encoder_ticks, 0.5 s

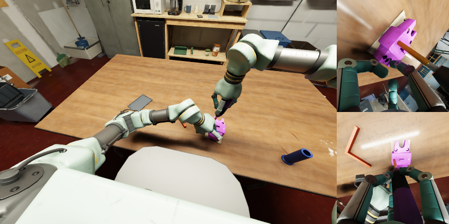R joints 104 32 -99 106 -113 105 -6, 476 -133 184, 0 -2 -100, -70 -72 1, 23, tips 0 -7 147, 23 13 147, -22 13 147. L joints 51 12 -67 115 -160 89 41, 423 -145 74, 23 -64 -73, 88 -18 43, 9, tips 0 0 147, 16 -10 109, -16 -10 109. Torso joints 297. Base. Camera 100 15 566, 61 14 -78, 22 -98 0
3234,2409,925,3249,766,3239,1976,23,0,-7,147,23,13,147,-22,13,147,2632,2181,1288,3357,227,3057,2511,9,0,0,147,16,-10,109,-16,-10,109,297,0,0,2048

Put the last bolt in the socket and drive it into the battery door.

3234,2389,923,3214,769,3239,1962,8,0,-5,146,19,12,146,-18,11,146,2632,2181,1288,3357,227,3057,2511,10,0,0,146,16,-9,109,-16,-9,110,297,0,0,2048
